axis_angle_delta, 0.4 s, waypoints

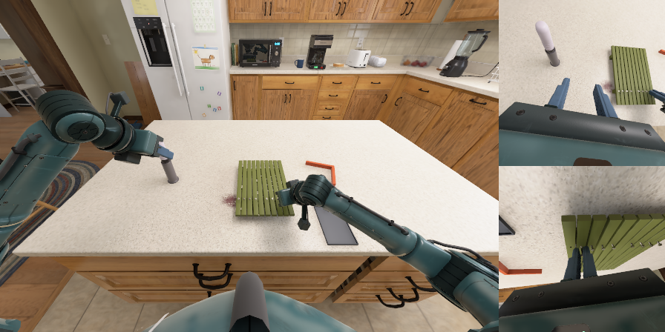R 510 -128 57, 57 14 -81, -27 96 -2, 6. L 491 246 262, 64 -11 -76, -17 -98 0, 45. Base. Head 0 39. Camera 115 0 523, 78 0 -63, 0 -100 0

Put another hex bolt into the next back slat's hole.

right position: 0.0 0.0 0.3; gripper: 2.1
left position: 0.0 0.0 0.0
base: 0.0 0.0 0.0
head: -0.1 0.0
